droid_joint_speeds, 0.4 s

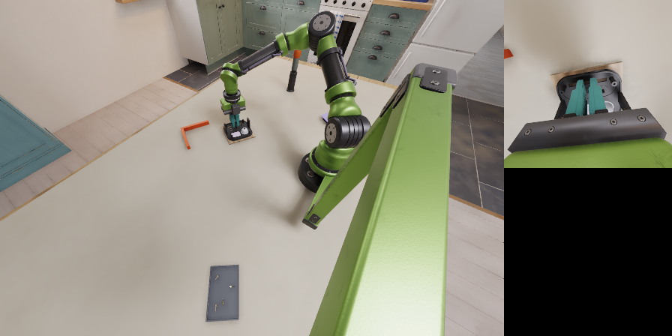R joints 50 59 66 101 -82 76 -130, 434 -38 786, 0 0 -100, -56 -83 0, 10. Camera 21 439 1297, 33 -49 -81, -83 -56 0

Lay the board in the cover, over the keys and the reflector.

[0.12, -0.13, 0.15, 0.03, 0.08, 0.15, -0.08, 0.89]
